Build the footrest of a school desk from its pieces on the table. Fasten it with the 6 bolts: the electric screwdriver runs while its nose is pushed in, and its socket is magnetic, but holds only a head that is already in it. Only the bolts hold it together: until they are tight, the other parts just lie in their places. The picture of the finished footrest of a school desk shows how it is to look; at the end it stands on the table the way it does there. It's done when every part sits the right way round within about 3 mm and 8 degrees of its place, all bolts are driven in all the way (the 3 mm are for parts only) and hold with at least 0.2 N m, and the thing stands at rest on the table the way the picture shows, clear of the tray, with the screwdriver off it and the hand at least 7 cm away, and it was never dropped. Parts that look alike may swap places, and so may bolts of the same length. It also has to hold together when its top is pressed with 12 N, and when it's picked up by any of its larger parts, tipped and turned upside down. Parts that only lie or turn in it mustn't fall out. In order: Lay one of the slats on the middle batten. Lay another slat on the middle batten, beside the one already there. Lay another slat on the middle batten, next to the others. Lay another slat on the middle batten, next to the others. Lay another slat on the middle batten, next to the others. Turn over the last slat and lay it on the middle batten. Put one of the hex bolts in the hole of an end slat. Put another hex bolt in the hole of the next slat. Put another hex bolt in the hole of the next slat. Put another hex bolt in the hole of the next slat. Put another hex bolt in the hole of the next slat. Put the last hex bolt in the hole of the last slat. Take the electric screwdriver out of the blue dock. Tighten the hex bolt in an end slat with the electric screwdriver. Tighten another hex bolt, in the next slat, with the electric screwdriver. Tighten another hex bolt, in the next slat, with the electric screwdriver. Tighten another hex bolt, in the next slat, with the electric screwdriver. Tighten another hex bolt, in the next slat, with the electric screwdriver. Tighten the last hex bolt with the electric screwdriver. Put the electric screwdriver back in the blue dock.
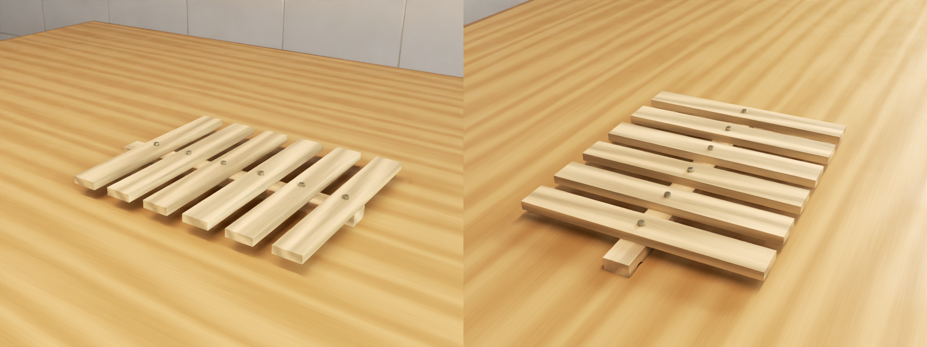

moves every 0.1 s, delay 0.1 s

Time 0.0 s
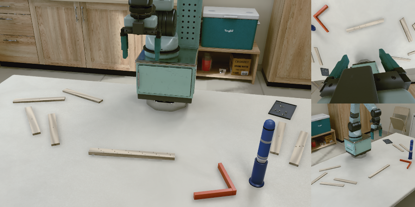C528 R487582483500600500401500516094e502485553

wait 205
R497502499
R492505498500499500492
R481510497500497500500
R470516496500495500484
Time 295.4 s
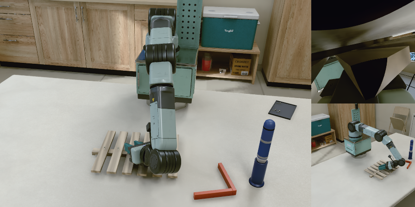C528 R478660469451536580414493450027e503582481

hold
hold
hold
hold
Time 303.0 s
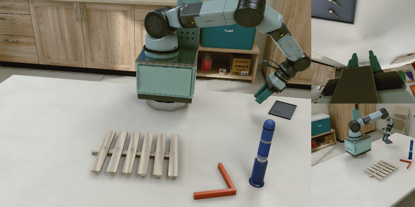C528 R614652548445583505486497401036e584552529

R549506530501489493500
R547506529501490493500
R547507530501490493500
R542509527501491494500
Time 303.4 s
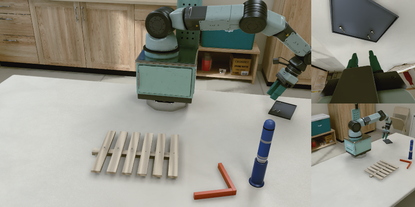C528 R634654561452588498500498400036e592561544

R536511523501492495500
R524514515501494497500
R513516508
R505514502500499499500
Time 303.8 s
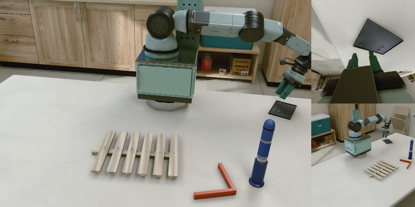C528 R647659569457590495510500401036e597575560

R502509500
R501504499
R500502500
hold
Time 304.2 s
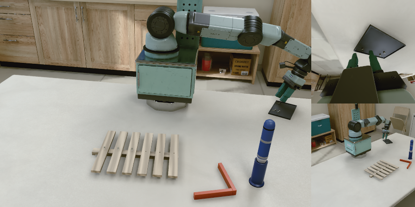C528 R648662569458591495511500401036e597580562

hold
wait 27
R500500500500500500480
R499502499
R498505499
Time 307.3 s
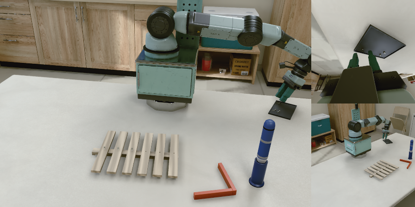C528 R647662569458591495511500401025e597580562

R498507499
R498507499
R498507500
R499507500
